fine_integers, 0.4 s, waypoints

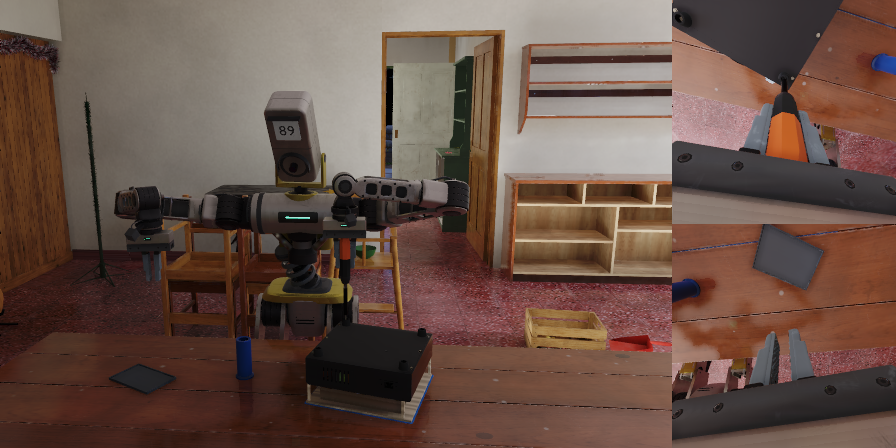R 343 -354 256, 0 1 -100, 12 -99 -1, 13. L 302 154 289, 0 1 -100, 2 -100 -1, 27. Base. Camera 1741 262 702, -97 -9 -21, -9 100 -1
34346,-35370,25623,-31257,-1934,-5,1316,30228,15388,28927,-31336,-303,19,2698,0,0,0

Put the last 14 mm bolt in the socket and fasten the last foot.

34334,-35373,25632,-31257,-1932,-10,1316,30246,15444,27959,-31333,-300,12,754,-19,0,0
